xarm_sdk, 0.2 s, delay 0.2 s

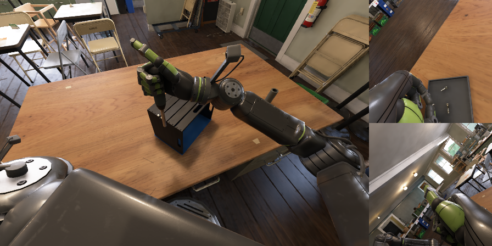R 265 213 430, -81 57 11, 58 80 16, 0, tips 64 95 80, 22 35 62, 5 32 57, -11 29 54, -28 42 70. L 5 685 28, 3 -8 -100, 28 -96 9, 0, tips 17 -40 106, 19 -53 107, 7 -43 68, -10 -42 60, -21 -41 54. Base. Camera 89 29 608, 56 20 -81, 35 -94 0
right.set_servo_cartesian([264.7, 213.1, 430.4, 56.7, -78.9, -92.3])
right.set_gripper_position(0)
right.move_thumb(64.4, 95.0, 80.0)
right.move_index(21.7, 34.6, 62.4)
right.move_middle(5.5, 32.0, 57.4)
right.move_ring(-11.2, 29.0, 53.6)
right.move_little(-28.3, 42.2, 69.7)
left.set_servo_cartesian([5.3, 685.3, 27.5, 175.0, -0.2, 16.3])
left.set_gripper_position(0)
left.move_thumb(17.3, -39.8, 105.6)
left.move_index(19.0, -53.2, 107.2)
left.move_middle(6.8, -43.4, 67.7)
left.move_ring(-9.6, -41.5, 59.5)
left.move_little(-21.2, -40.6, 54.0)
base.move(0.0, 0.0, 0.0)

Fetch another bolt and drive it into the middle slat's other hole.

right.set_servo_cartesian([264.6, 212.9, 430.8, 58.1, -79.0, -93.6])
right.move_thumb(63.9, 95.2, 80.0)
right.move_index(21.7, 35.7, 61.7)
right.move_middle(5.4, 35.3, 56.1)
right.move_ring(-11.5, 31.8, 51.0)
right.move_little(-28.3, 42.2, 68.5)
left.set_servo_cartesian([43.0, 668.5, 76.2, 171.9, 3.6, 7.7])
left.move_thumb(18.3, -41.8, 105.6)
left.move_index(18.9, -52.2, 106.7)
left.move_middle(6.7, -43.3, 68.4)
left.move_ring(-9.6, -41.7, 59.3)
left.move_little(-20.9, -40.6, 54.0)
base.move(0.1, -0.1, 0.0)
